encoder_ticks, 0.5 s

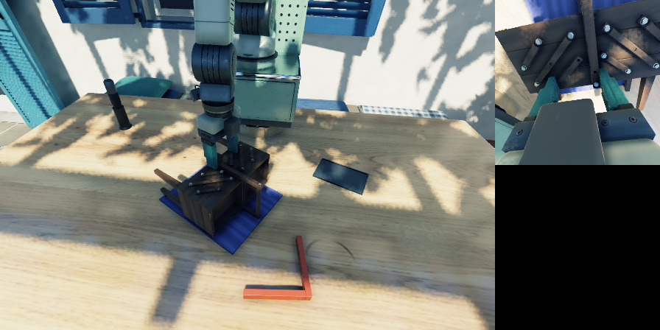R joints 7 36 2 128 -4 16 -62, 368 -60 130, 0 0 -100, 88 -48 0, 67. Camera 816 61 502, -74 -9 -66, -14 99 1
2125,2456,2075,3505,1998,2235,1345,67

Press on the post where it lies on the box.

2126,2456,2075,3507,2001,2231,1347,57
